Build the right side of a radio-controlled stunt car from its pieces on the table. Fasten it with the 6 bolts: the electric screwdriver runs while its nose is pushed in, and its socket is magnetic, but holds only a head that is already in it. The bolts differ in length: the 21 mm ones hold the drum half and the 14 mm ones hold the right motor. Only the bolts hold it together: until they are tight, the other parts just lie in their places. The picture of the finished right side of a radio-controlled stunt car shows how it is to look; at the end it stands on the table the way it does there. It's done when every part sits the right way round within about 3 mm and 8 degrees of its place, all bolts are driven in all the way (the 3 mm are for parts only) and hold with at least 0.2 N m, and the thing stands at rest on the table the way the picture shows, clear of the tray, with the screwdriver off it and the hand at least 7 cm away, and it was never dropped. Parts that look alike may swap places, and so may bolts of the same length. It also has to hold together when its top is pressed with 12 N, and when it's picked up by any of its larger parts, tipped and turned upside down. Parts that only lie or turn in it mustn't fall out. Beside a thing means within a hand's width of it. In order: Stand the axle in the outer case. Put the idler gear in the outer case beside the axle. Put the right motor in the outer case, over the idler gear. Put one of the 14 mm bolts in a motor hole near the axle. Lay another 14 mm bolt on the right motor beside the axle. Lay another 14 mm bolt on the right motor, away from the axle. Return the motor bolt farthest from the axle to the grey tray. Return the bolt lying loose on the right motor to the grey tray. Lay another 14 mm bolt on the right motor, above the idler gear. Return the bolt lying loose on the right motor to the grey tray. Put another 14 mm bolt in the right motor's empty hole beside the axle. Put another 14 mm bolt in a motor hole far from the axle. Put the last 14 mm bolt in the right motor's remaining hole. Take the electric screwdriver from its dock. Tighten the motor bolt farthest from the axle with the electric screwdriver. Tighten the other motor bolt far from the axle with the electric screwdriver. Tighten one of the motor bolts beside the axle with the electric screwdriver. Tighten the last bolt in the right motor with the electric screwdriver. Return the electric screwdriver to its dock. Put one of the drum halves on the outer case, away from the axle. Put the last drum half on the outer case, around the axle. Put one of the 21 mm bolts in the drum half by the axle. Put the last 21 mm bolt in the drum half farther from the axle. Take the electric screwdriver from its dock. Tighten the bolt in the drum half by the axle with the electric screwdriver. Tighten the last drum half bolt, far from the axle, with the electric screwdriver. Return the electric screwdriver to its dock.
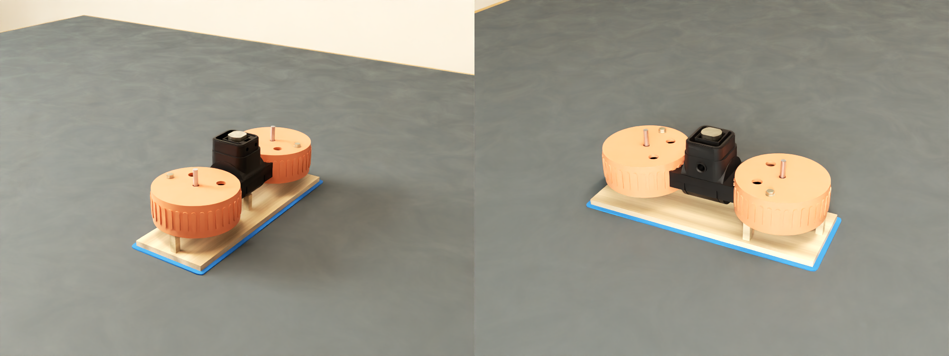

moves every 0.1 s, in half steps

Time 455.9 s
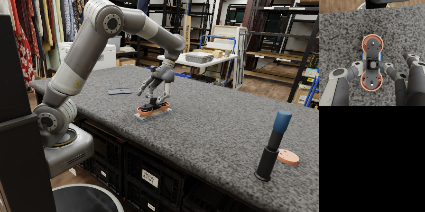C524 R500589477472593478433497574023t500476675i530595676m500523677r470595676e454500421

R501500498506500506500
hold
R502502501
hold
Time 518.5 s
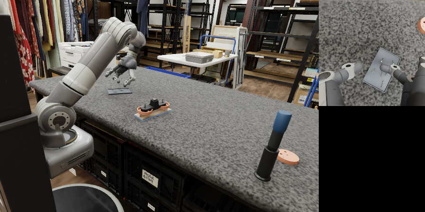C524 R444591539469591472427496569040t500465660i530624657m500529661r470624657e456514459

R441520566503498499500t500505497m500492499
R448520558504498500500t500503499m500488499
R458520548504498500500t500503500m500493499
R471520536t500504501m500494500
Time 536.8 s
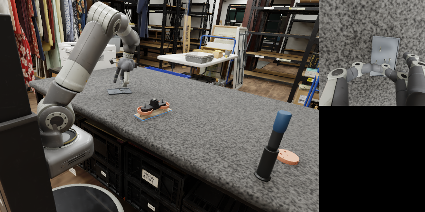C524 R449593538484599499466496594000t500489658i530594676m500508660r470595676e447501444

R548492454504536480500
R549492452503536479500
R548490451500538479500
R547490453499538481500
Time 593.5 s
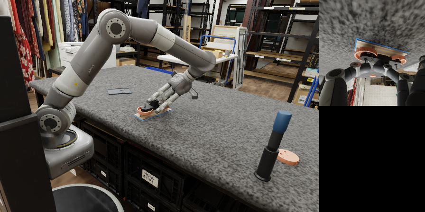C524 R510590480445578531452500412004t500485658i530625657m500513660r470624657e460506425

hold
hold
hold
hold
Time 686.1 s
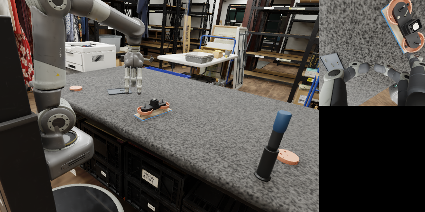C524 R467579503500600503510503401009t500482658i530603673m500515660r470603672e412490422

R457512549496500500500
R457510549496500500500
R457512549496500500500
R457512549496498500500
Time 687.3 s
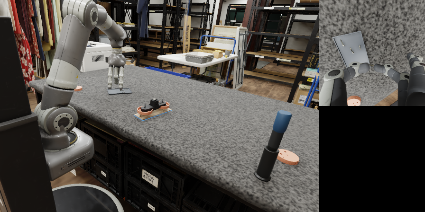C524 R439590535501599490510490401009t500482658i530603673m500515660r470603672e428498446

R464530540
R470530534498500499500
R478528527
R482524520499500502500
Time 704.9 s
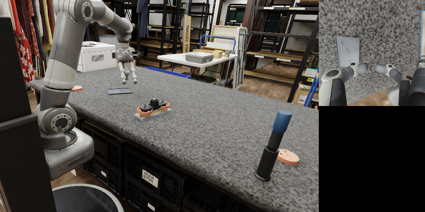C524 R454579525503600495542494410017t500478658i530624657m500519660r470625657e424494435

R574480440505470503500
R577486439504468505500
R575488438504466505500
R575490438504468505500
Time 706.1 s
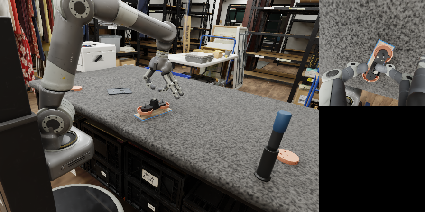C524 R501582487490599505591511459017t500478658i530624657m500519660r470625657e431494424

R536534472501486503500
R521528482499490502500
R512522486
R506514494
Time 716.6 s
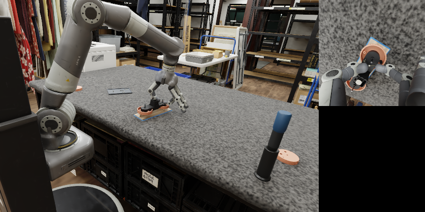C524 R507596482488599504594513467017t500478658i530624657m500519660r470625657e439497425

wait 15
R500502500
hold
hold
hold
hold
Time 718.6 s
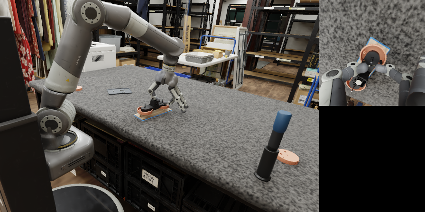C524 R507596482488599504594513467017t500478658i530624657m500519660r470625657e439497425

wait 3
Rm500501501
Rt500504500m500496500
Rt500505500
Rm500495500
Rt500504500m500496500
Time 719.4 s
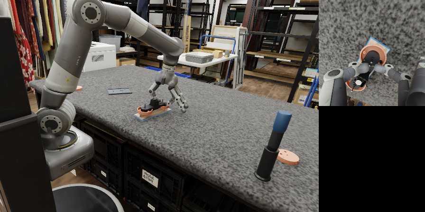C524 R507596482488599504594513467010t500482658i530624657m500515660r470625657e439497425

Rt500499500m500499500
Rt500501499i500497502m500496498r500494505
Ri500493506m500496497r500493506
Rt500502499i500493506m500495498r500492506
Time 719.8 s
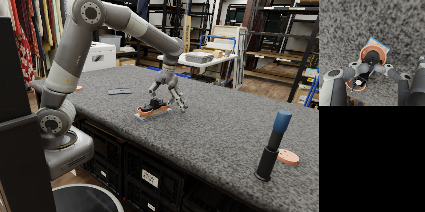C524 R507596482488599504594513467010t500482658i530621660m500515660r470620660e439497425

Ri500492506r500492506
Ri500492506r500492506
Ri500494504r500492505
Ri500493504r500492505
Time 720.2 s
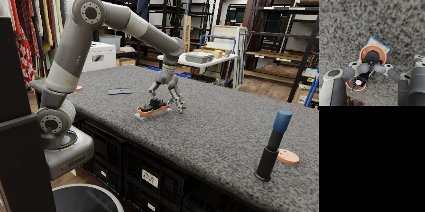C524 R507596482488599504594513467010t500482658i530612667m500515660r470611668e439497425

Ri500495503r500492505
Ri500494503
Ri500495503
hold
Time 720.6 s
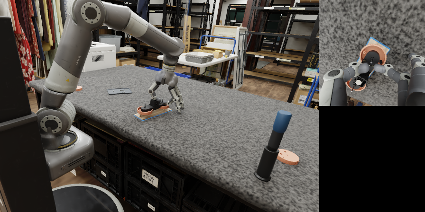C524 R507596482488599504594513467010t500482658i530605671m500515660r470603672e439497425

R498500499
hold
R501498498
hold
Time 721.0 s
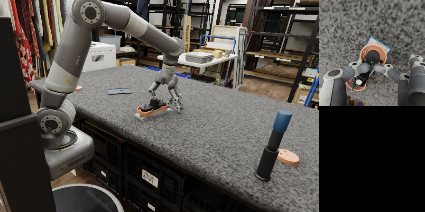C524 R507595482488599504594513468009t500482658i530603672m500515660r470603672e439496425

hold
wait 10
Rm500495497
hold
hold
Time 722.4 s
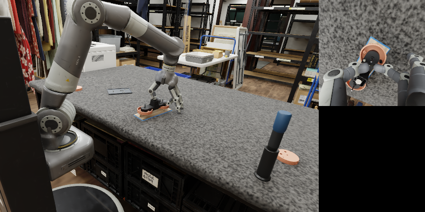C524 R507595481488599504594513467009t500482658i530603672m500515660r470603672e439496425

hold
hold
hold
hold
hold
hold
hold
hold
hold
hold
hold
hold
hold
Rm500496498
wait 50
R499498502
R497498501
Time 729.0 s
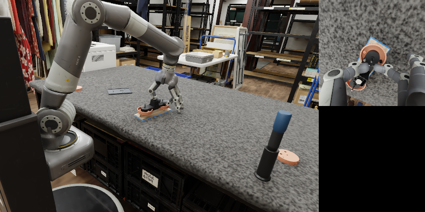C524 R507595482488599504594513467009t500482658i530603672m500514660r470603672e439496425

R495496502
R492494502
R491494504
R489494503
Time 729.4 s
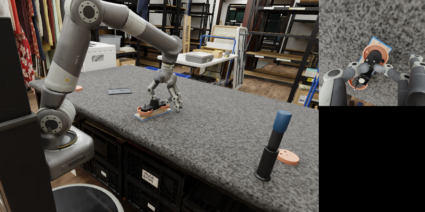C524 R505594482488599504594512467009t500482658i530603672m500514660r470603672e437496424

R486494504
R485492506
R485492506
R485490506
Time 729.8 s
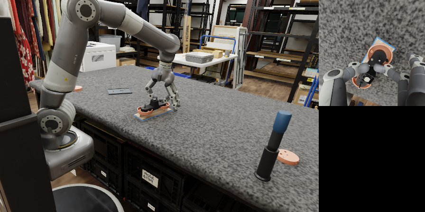C524 R502592483488599504594513467009t500482658i530603672m500514660r470603672e435495424

R485488506
R486484504
R488478505
R488472505
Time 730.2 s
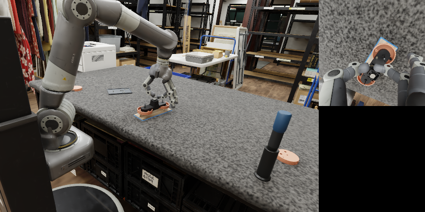C524 R499588485488599504594513467009t500482658i530603672m500514660r470603672e432494424

R488470505
R488470505
R490472506
R491474504
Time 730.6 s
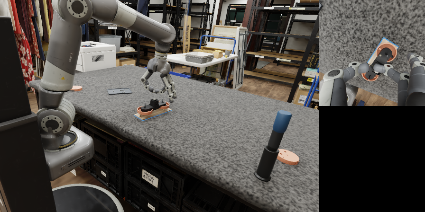C524 R497582486488599504594512467009t500482658i530603672m500514660r470603672e429494424

R495482502
R496492500
R497498501
Rt500503498
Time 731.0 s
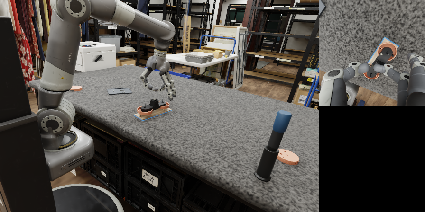C524 R496580486488599504594513468009t500482658i530603672m500514660r470603672e428493423

hold
hold
hold
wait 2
R496500503501498498500
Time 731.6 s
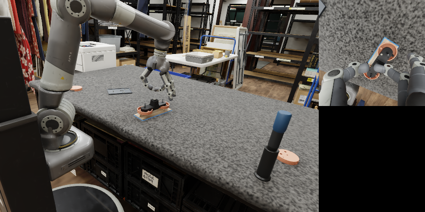C524 R496580486488599504594513468009t500482658i530603672m500515660r470603672e428493423

R493502508499496497500
R484504516497494496500
R477508526498492495500
R467508535499488493500
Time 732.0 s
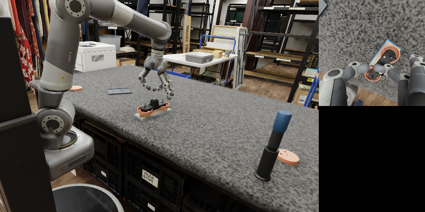C524 R493581489491600503595510472009t500482658i530603672m500515660r470603672e426493424

R462510541499484490500
R455514544499482490500
R453514547498480492500
R455512548499480493500
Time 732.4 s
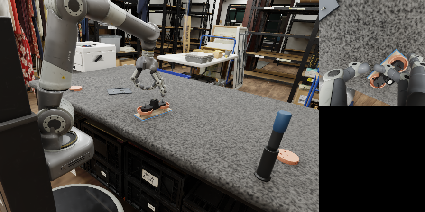C524 R483584499497600501599503485009t500482658i530603672m500515660r470603672e423493425

R455512548500482496500
R454512546501482498500t500503499
R456516547501480498500
R455516548500480500500
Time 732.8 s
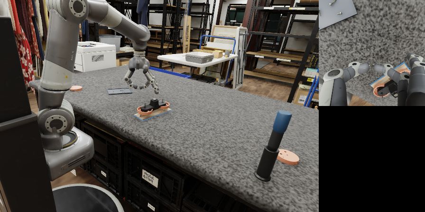C524 R474587509500600500600500500009t500482658i530603672m500515660r470603672e424493428

R454514550500482500500
R454512550502482501500
R452510549502480501500e520508518
R454512550501480498500
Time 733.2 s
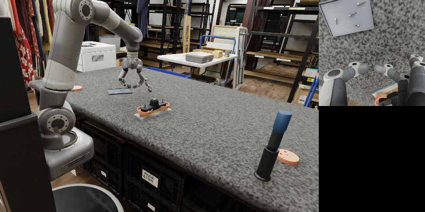C524 R463590520500600500599500515009t500482658i530603672m500515660r470603672e427495433

R454514550502482496500
R452512551503480495500
R452512549503480495500
R454512546504482493500
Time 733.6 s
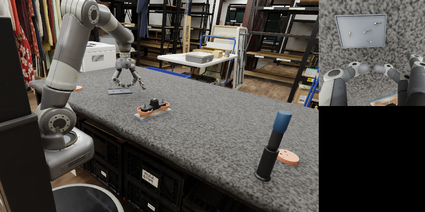C524 R453593532503600501596497529009t500482658i530603672m500515660r470603672e430497439

R457514545504482489500
R461518538506484489500
R467520532505486491500
R477518521504490493500
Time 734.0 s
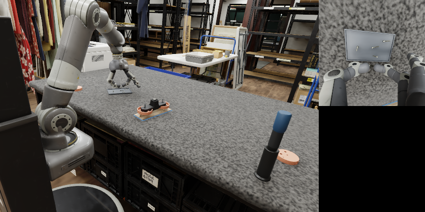C524 R445596540510599505591489541009t500482658i530603672m500515660r470603672e430498444

R481516517502494496500
R491512509
R498510504503500499500
hold
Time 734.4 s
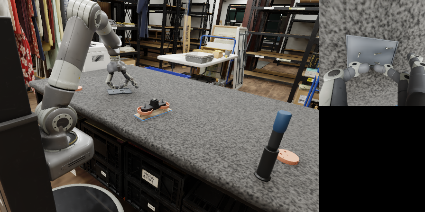C524 R442600543512599506589486543009t500482658i530603672m500515660r470603672e430499446

hold
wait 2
Rt500503498
hold
hold
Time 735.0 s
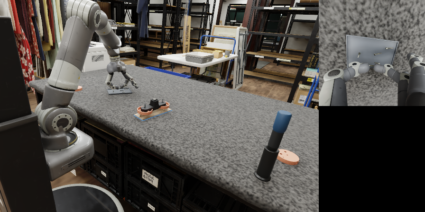C524 R442600543512599507589486543009t500482658i530603672m500515660r470603672e430499445

hold
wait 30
R500504500
R498508499
R498514499
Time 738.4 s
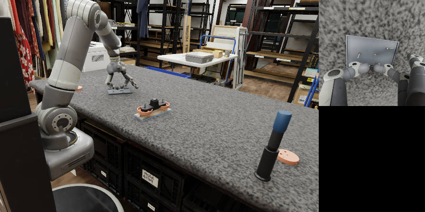C524 R442600543512599507589486543009t500482658i530603672m500515660r470603672e430499446

R497518496
R499520497
R500516500
R500512500
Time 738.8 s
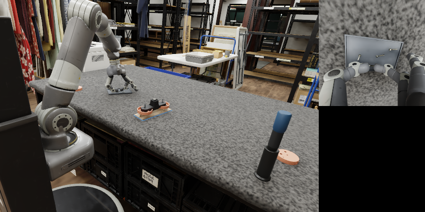C524 R442604542512599507589486543009t500482658i530603672m500515660r470603672e430499447

R498508499
R498504499
R498504499
Rt500502499
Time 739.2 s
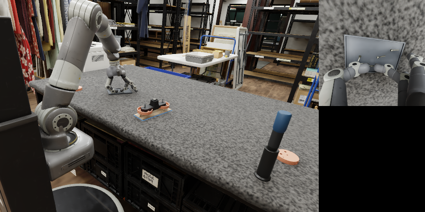C524 R441606542512599507589486543009t500482657i530603672m500515660r470603672e431499447

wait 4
Rt500503499i500501499m500491496r500501499
Rt500506497i500499500m500487492r500499500
Rt500504498i500499500m500492496r500499500
Rt500501500i500500501m500499500r500500501
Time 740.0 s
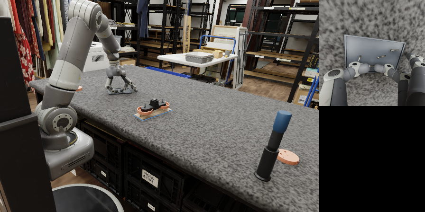C524 R441606542512599507589486543009t500483657i530602672m500515660r470602672e431499447

Rt500499500i500501500m500501500r500501500
Rt500497500m500503500
Rt500496500
hold
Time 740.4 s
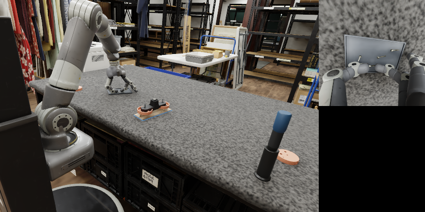C524 R441606542512599507589486543014t500480656i530603672m500518661r470603673e431499447

hold
Rt500498501m500501500
Rt500498501
hold
hold
Rt500498502
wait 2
R501500498
R501498498t500498501
R500490500t500498501
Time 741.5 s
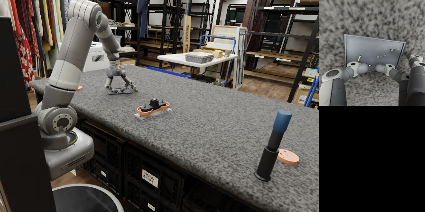C524 R442605542512599507589486543017t500479657i530603672m500519661r470603673e430499447

R502484501
R500480500t500501500i500509494r500509494
R500480500i500515490r500515490
R500482500i500516489r500516489
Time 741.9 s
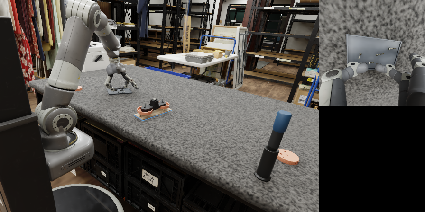C524 R442601542512599507589486543017t500478658i530611668m500519661r470611668e429499445

R500486500i500512491m500500499r500512491
R500492500i500507494r500507494
Ri500505496r500505496
hold
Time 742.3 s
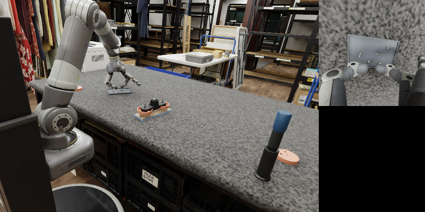C524 R442599542512599507589486543017t500479658i530623658m500519660r470623658e429498445

hold
hold
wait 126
R500494500
R500490500500502500500
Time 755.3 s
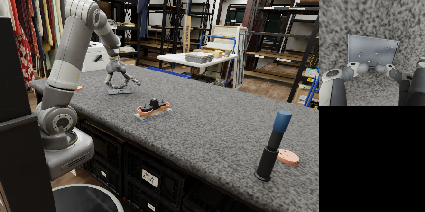C524 R442599542512599507589486543017t500479658i530625657m500519660r470625657e429498445

R500486500501508503500
R500486500503516504500m500499500
R499486497505526503500t500501500
R497486496509534505500t500501500
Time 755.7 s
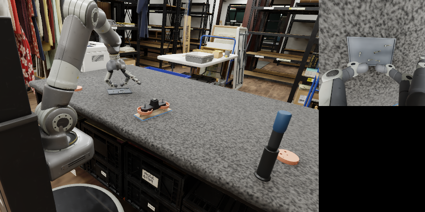C524 R441596542511599507594487531016t500479658i530625657m500518660r470625657e427497443

R497490496511544504500t500502499i500499501m500497499r500499501
R497494496513550505500t500504498i500495504m500494497r500495504
R493500496514554503500t500506497i500492507m500490495r500492507
R495500497515558501500t500505498i500492506m500493497r500492506
